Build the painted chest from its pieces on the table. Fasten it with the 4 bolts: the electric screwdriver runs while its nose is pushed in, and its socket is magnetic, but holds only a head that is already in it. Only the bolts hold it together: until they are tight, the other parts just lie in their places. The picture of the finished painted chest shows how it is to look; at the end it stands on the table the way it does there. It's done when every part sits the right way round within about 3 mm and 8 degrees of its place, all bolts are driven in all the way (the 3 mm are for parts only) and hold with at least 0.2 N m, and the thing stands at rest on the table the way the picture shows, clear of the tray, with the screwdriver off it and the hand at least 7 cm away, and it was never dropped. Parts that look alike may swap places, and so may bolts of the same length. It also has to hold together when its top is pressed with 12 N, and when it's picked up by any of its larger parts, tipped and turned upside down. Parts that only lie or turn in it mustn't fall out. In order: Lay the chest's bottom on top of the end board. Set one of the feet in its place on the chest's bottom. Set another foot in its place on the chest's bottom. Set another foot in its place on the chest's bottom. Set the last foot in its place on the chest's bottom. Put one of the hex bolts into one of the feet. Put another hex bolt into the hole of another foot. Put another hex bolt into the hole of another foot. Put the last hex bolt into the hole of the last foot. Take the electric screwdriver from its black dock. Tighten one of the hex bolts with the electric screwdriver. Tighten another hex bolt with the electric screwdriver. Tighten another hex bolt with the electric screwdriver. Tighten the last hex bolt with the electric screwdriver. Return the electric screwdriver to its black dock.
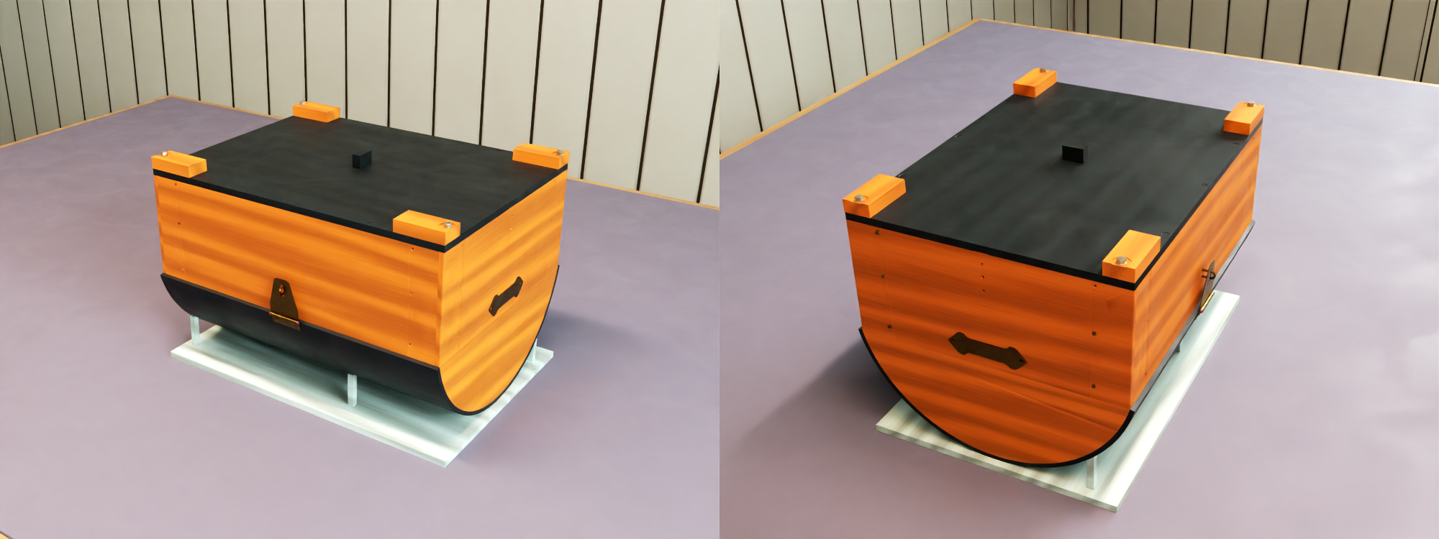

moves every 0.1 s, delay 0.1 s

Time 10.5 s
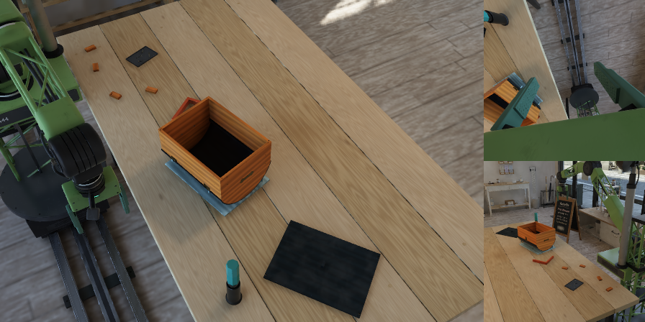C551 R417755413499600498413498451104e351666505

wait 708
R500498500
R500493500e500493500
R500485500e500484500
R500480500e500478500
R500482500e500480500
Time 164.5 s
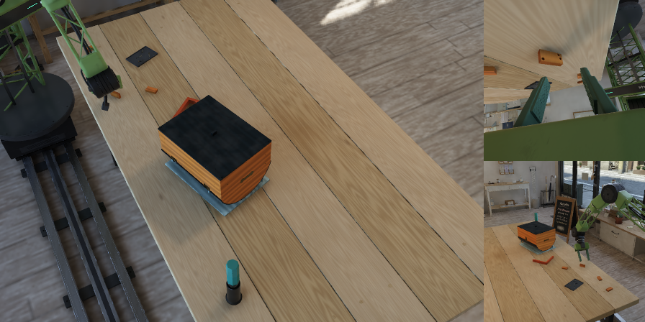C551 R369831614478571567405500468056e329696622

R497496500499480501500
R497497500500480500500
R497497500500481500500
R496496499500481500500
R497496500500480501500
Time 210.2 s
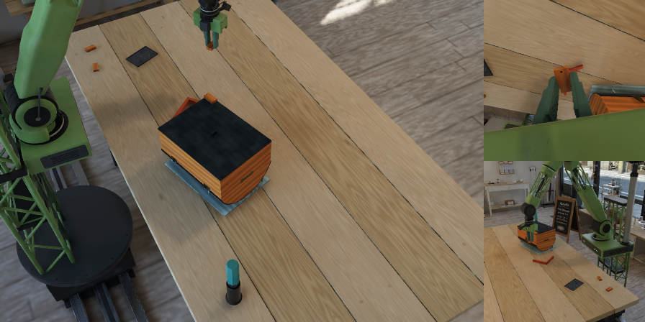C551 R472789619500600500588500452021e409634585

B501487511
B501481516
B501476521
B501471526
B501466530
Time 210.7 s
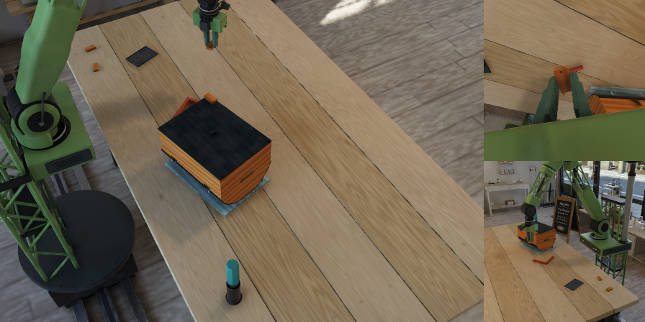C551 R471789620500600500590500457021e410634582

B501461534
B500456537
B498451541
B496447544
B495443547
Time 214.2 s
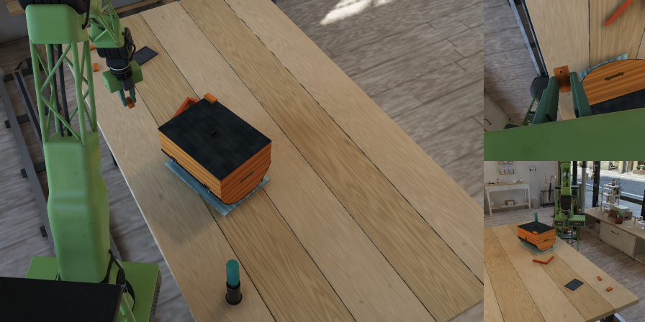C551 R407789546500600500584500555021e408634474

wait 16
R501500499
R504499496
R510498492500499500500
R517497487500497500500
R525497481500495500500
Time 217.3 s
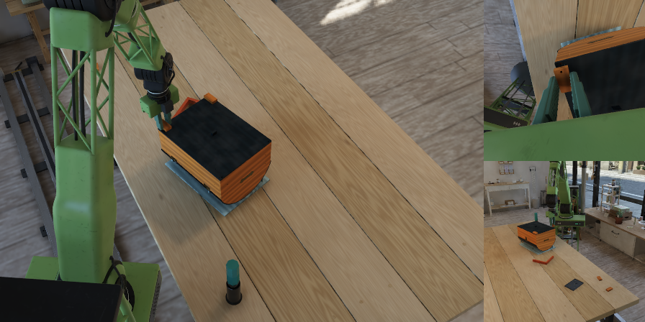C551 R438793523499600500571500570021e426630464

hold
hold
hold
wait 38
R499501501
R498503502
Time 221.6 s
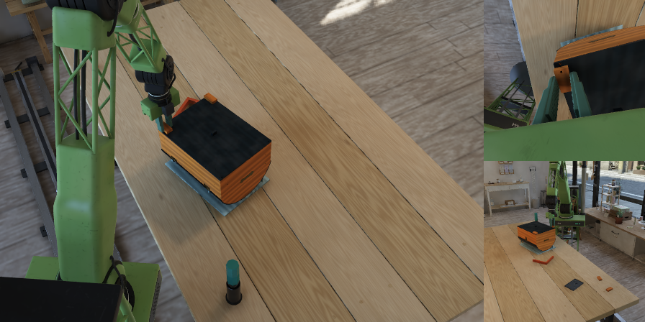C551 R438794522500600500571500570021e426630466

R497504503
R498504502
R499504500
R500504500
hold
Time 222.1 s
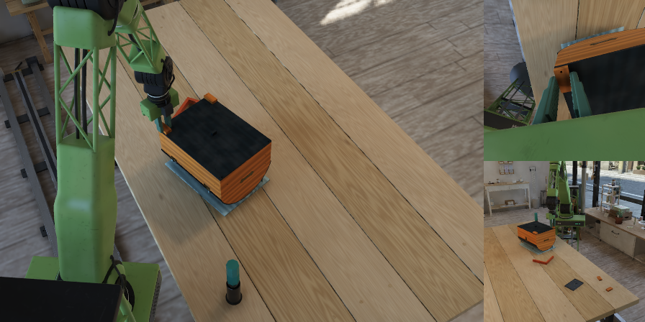C551 R437796523500600500571500570021e426632468

R500502500
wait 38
R500501500
R499500500500500500514
hold
hold
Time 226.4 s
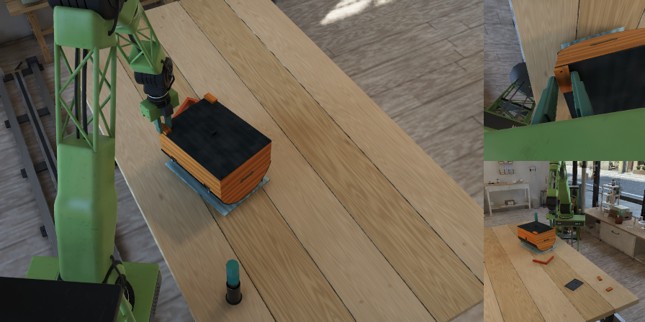C551 R437796523500600500571500570032e426632468

hold
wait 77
R501496500
R500490501
R496482506
R489478514
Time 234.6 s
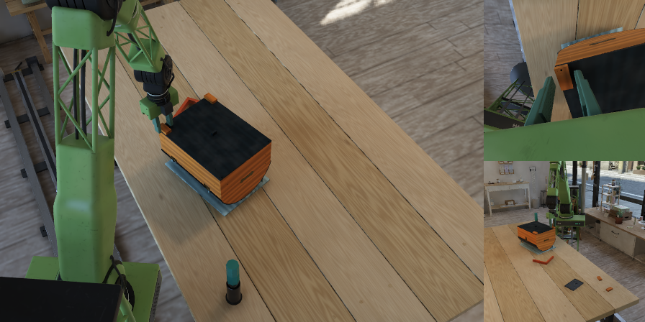C551 R437793524500600500571500570035e426631466

R481483526500501500500
R475490537500502500500
R471497544500504500500
R469500545500505500500
R469502545500505500500
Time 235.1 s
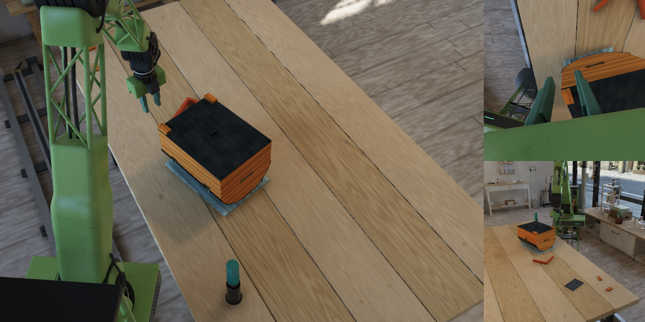C551 R425787541500600500574500567035e419631469

R469504544500504500500
R469506544501504501500
R469507544501505501500
R470507544500505500500
R471508543500505500500
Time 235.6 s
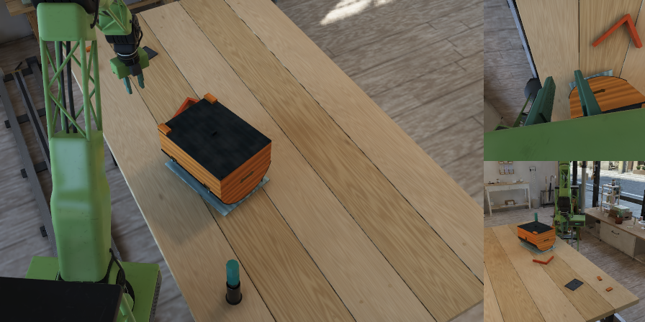C551 R409790564500600500580500560035e410640484

R472511542501505500500
R473512542501505500500
R472512544501505500500
R471512545500505501500
R470511543500505501500
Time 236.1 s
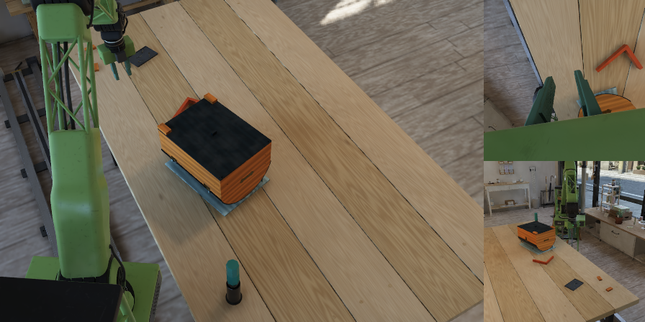C551 R393795587501600500585500552035e401653500

R471512542501505500500
R471514541501504500500
R471517541501504500500
R470519543501505500500
R469518544501505500500
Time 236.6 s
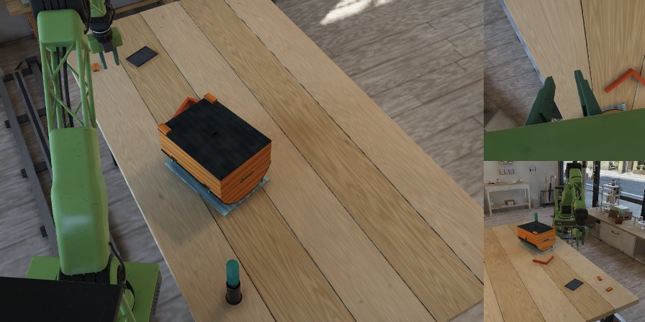C551 R378803610500600500589500545035e392670515

R470518543500505501500
R471519541500505501500
R472520541501505500500
R473522541501505500500
R473523540501505500500
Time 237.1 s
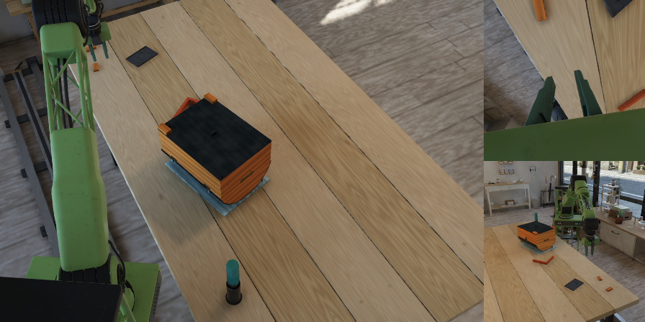C551 R362813632500600500593500536035e382693530

R475525538501505500500
R476528536501504500500
R478530533501504500500
R482531528
R486529521501502501500
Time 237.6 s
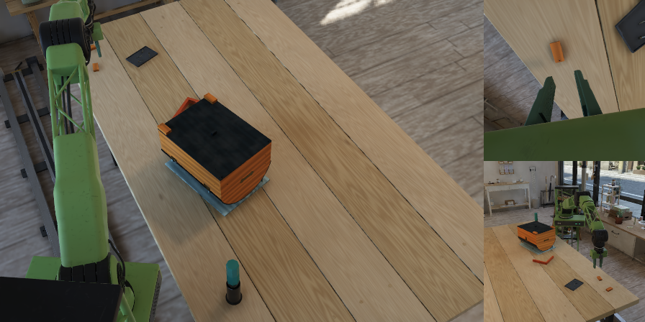C551 R349827651501600500596499528035e374722543

R492527513
R495524507
R497516503
R499510501500500500500
R501503501
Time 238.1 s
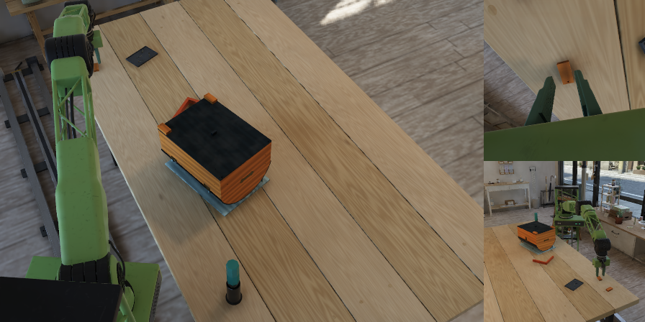C551 R345839656500600501596500527035e371740548

hold
R500500500
hold
hold
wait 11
R501503500
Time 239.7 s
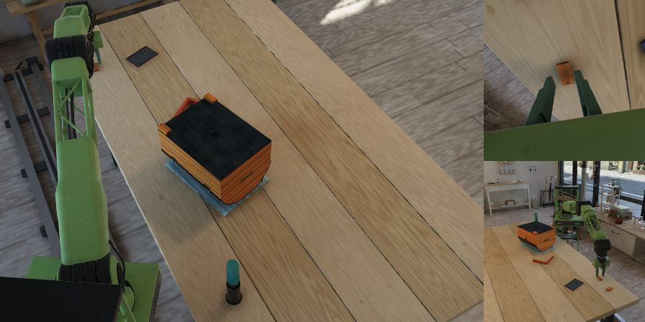C551 R346839656500600501596500527035e371741549

R502508500
R502511500
R500510500
R500508500
R501507500
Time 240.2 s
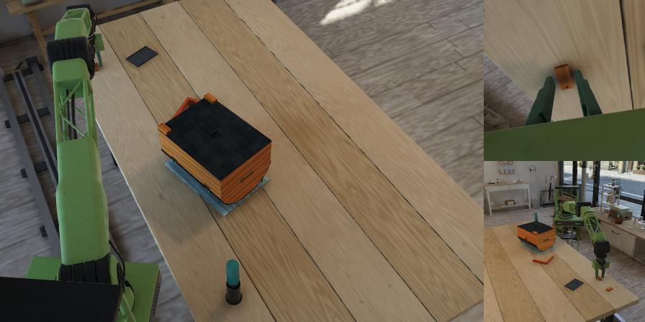C551 R346843656500600501596500527035e371743549

R501505500
R500502500500500500465
hold
R500500500
hold
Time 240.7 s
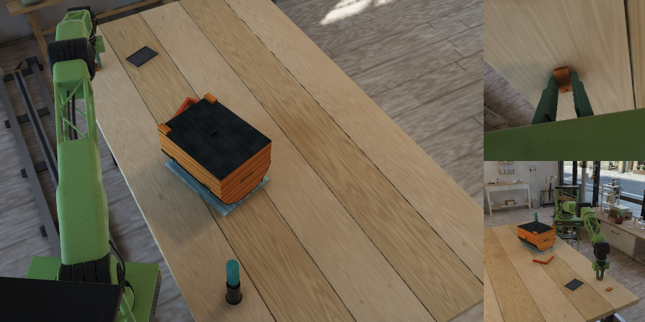C551 R346845656500600501596500527022e371744549

hold
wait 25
R500500499
R500496499
R500490498
R502480497
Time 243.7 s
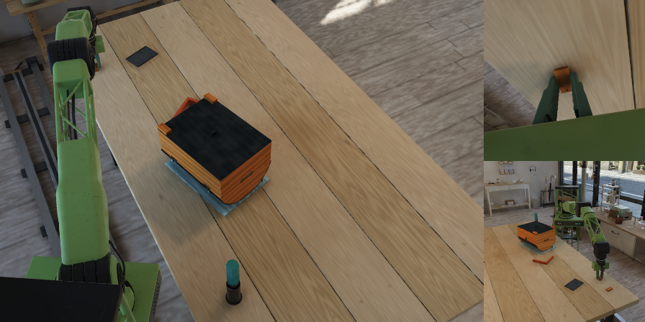C551 R346845656500600501596500527021e371743549

R505471495500499500500
R514463489500497500500
R522462481500496500500
R528464473500495500500
R530469468500493499500
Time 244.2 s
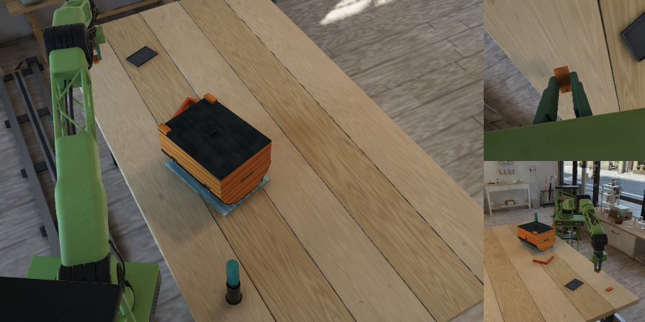C551 R352829651500600501595500530021e375725545

R532472466499492499500
R534474465499492500500
R536477465499492500500
R536478465500492500500
R536481466500493500500
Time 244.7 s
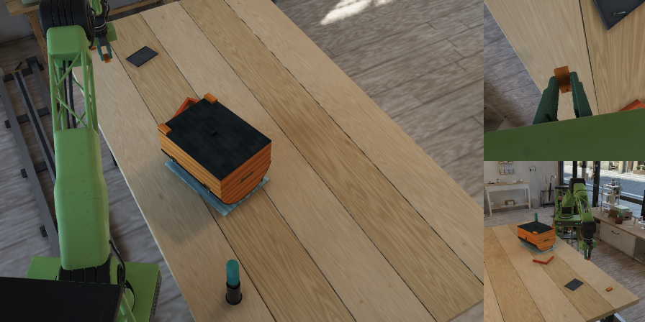C551 R369815633500600501590500543021e385695533

R537483466499493500500
R537485466499492499500
R537486465499492499500
R538486463500492500500
R541487463500492500500
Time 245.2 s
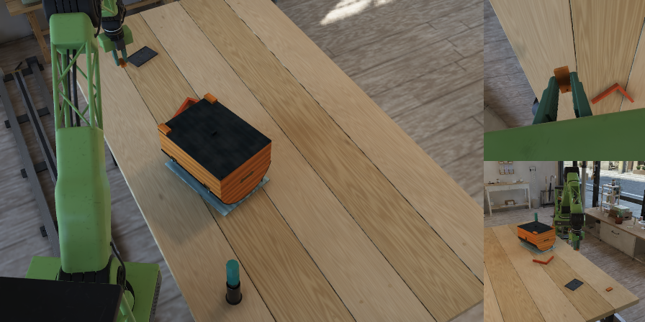C551 R389806615500600501583499556021e397675520

R540486463499492500500
R538486463499492500500
R540486463500493499500
R541487463500493499500
R539486465499492500500
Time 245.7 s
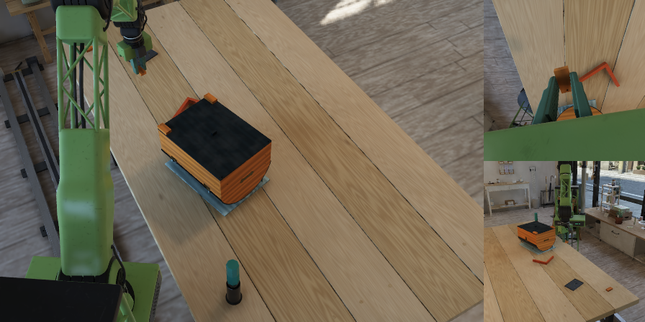C551 R410799595500600501574499567021e410659507

R536486465499492500500
R535487463500492500500
R537490461500492500500
R539493462499492500500
R540494463499493499500
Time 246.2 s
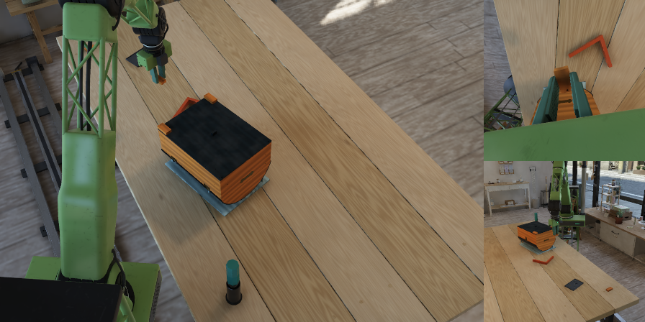C551 R430792575499600501563499577021e421647492

R539493463500493499500
R539493463500492500500
R539494463500492500500
R538496464499493500500
R535496467499495500500
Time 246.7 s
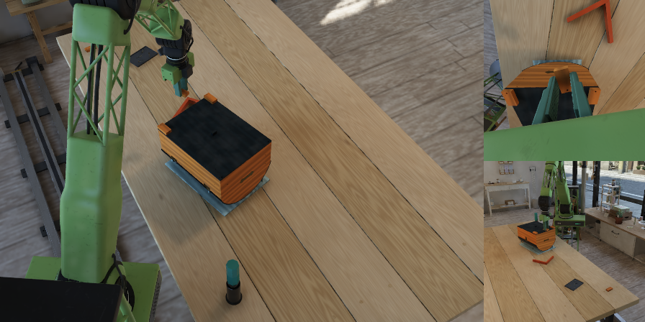C551 R451789555499600501551499586021e432639479

R531498471499497499500
R525500477500498499500
R519500482
R513502489
R507504494
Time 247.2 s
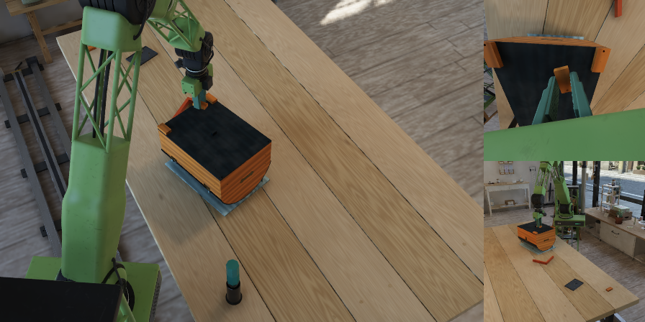C551 R466788541500600501546499589021e440636471

hold
hold
hold
R500500500
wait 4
B500500495
B500500481
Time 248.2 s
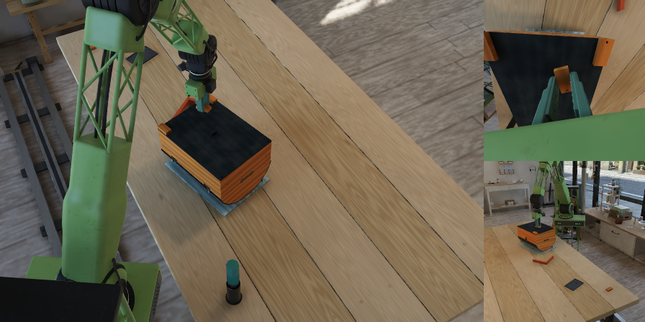C551 R468789540500600501546499589021e442636471

B501500463
B501501448
B501501438
B501501434
B501501437
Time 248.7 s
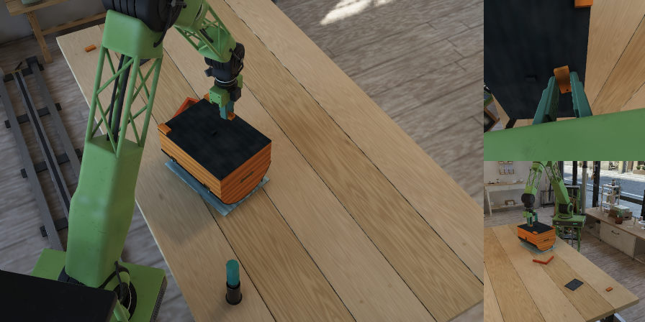C551 R491789530500600501559499581021e455636465

B501501446
B501500460
B500500477
hold
hold
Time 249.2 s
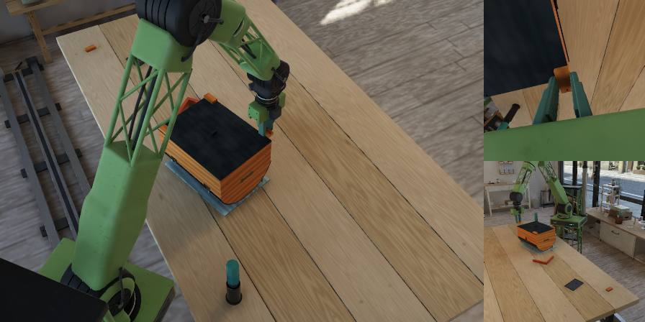C551 R518789513500600501572500570021e471636456

R500500500
hold
hold
hold
hold
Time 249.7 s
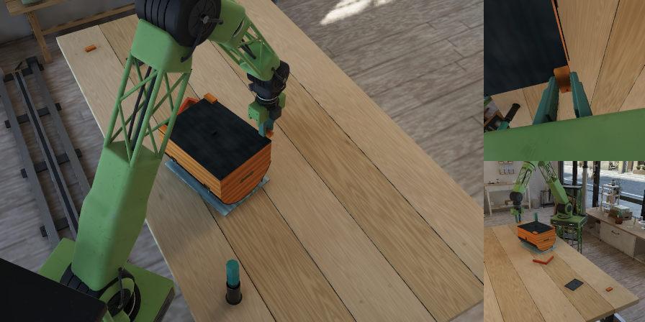C551 R517789513500600501572499570021e471636456

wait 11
R500501500
R499504501
R498507502
R497511502500499500500
R497512502
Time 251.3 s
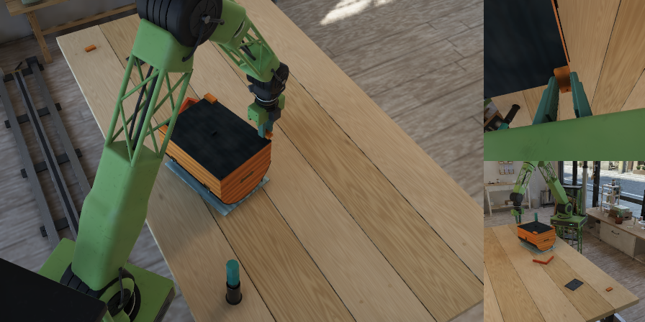C551 R517791514500600501572500570021e471636457

R498509501
R499505500
hold
R500501500
hold
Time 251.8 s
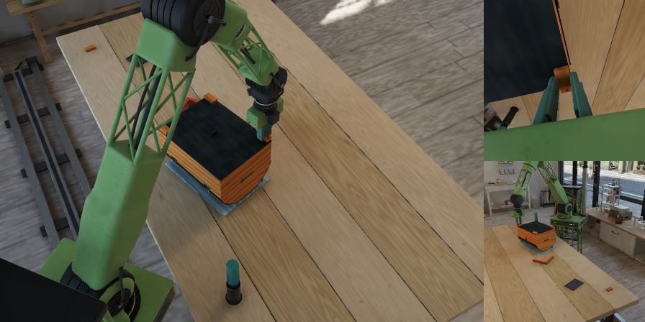C551 R516794514500600501571499570021e473638459

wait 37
R500501500
R500502500
R500503500
R499504500
R499504500
R500504500
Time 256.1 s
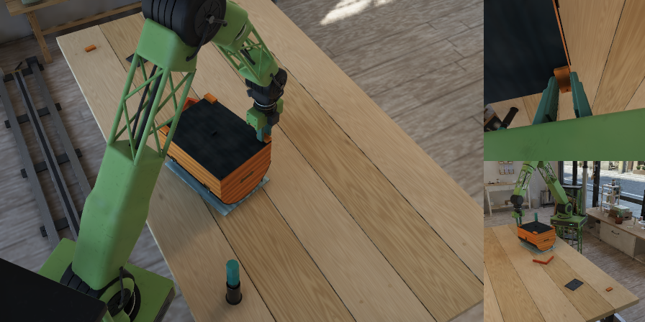C551 R516795514500600501571499570021e473639460

R500504500
hold
hold
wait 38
R500501499
R499500499500500501515
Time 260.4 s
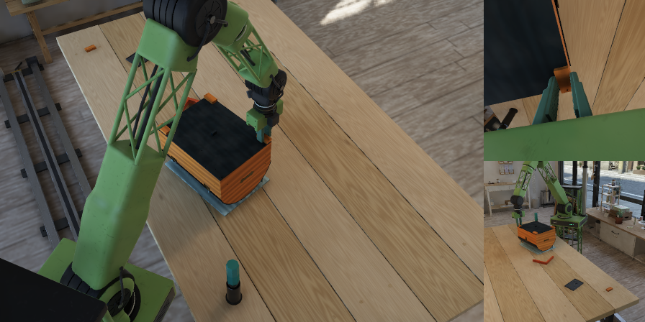C551 R516796514500600501571499570021e473639460

R499500499500500501514
R500500500
hold
hold
hold
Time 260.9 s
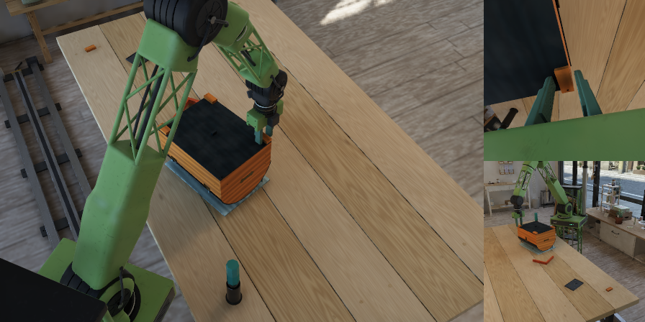C551 R516796514499600501571500570035e474639460

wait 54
R500498500
R500494500
R498488502
R494481507500497500500
R487478515500494500500
R477482527500491500500
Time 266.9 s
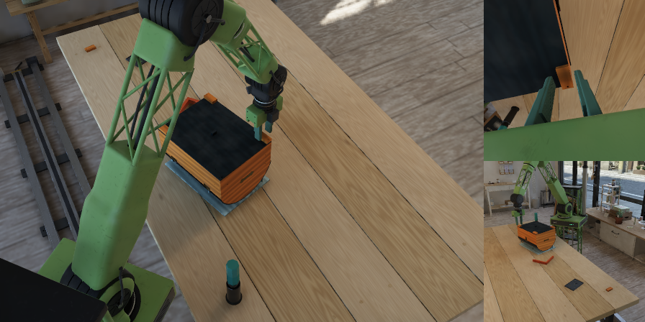C551 R515792515499600501570500571035e471637458

R471489535500490500500
R471496535500490500500
R474499530500491500500
R479501525500492500500
R484501521500495500500
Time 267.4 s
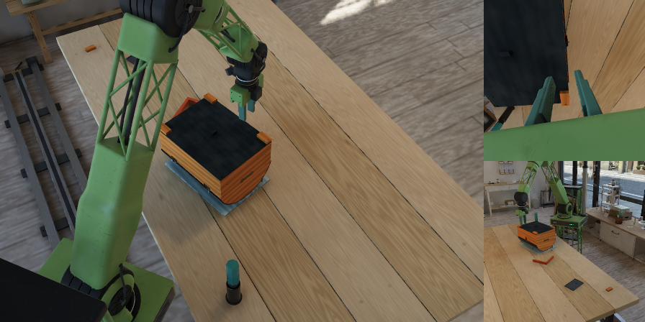C551 R501786531500600500557500582035e461637464

R490502513500497500500
R494502507
R498501503
hold
hold
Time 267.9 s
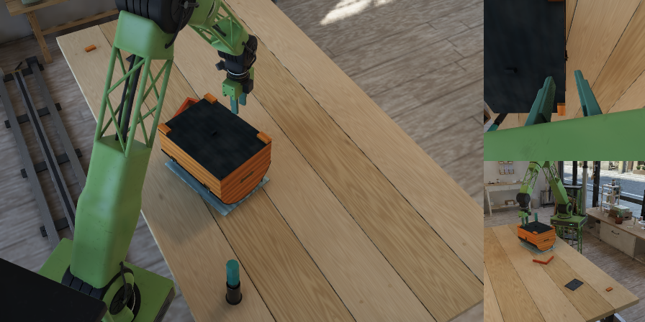C551 R496787537500600500552500585035e459638468

hold
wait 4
B503503502
B509510505
B516520510
R499501501 B523528514
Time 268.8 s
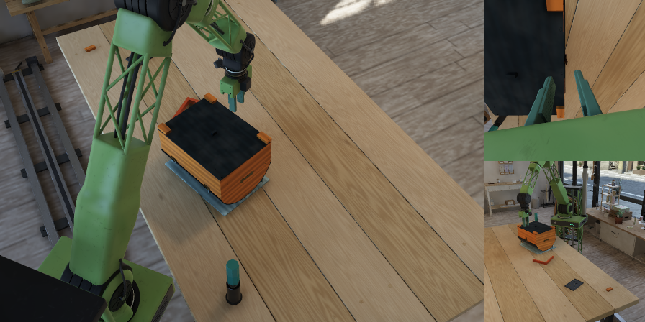C551 R493787541500600500551500586035e457638471

B529535518
B534540520
B540544523
B543547525
B546550526
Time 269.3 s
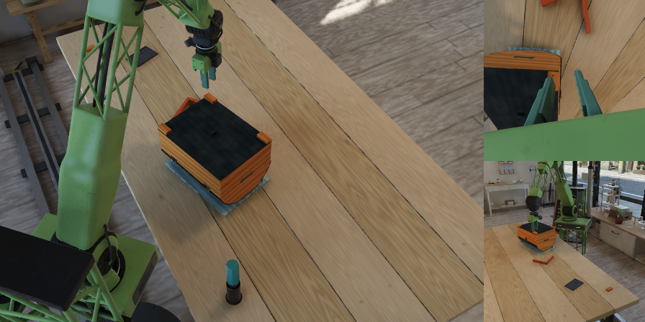C551 R468787571500600500545500589035e439638496

B548549527
B549547526
B548545525
B545542524
B541536522
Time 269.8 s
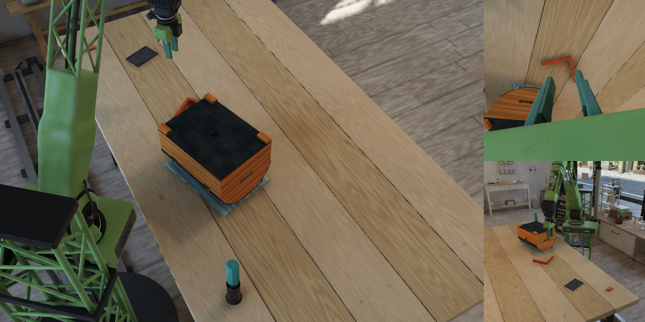C551 R433787609500600500536500593035e411638531

B537530519
B530525515
B523519512
B515511508
B507505503
